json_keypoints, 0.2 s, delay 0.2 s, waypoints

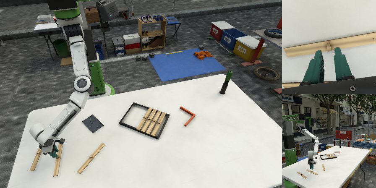R 806 -243 62, 0 0 -100, 100 -5 0, 24. Base. Camera 1448 168 1032, -72 16 -68, 24 97 -3
{"arm": {"points": [805.6, -242.9, 182.4, 784.0, -242.3, 62.4, 827.7, -244.4, 62.4]}, "base": [0.0, 0.0, 0.000]}

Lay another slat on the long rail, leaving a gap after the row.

{"arm": {"points": [805.2, -243.1, 169.3, 783.6, -242.6, 49.2, 827.3, -244.6, 49.3]}, "base": [-0.5, 0.7, 0.000]}
